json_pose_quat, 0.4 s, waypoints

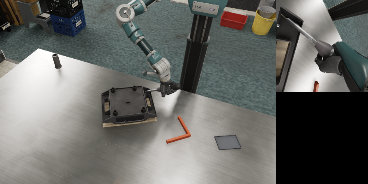R 440 -44 55, 46 35 -81, -87 0 -49, 0, tips 36 63 103, 19 34 72, 5 33 72, -9 29 67, -21 28 66. Base. Camera 1330 145 1010, -65 -27 -71, -39 92 1
{"arm": {"position": [0.440, -0.044, 0.055], "rotation": [0.300, -0.706, 0.639, -0.055], "gripper": 0.000, "thumb": [0.036, 0.063, 0.103], "index": [0.019, 0.034, 0.072], "middle": [0.005, 0.033, 0.072], "ring": [-0.009, 0.029, 0.067], "little": [-0.021, 0.028, 0.066]}, "base": [0.000, 0.000, 0.000]}

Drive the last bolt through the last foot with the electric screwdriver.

{"arm": {"position": [0.442, -0.046, 0.058], "rotation": [0.312, -0.695, 0.644, -0.071], "thumb": [0.034, 0.065, 0.102], "index": [0.021, 0.043, 0.055], "middle": [0.005, 0.044, 0.060], "ring": [-0.010, 0.041, 0.054], "little": [-0.022, 0.040, 0.045]}}
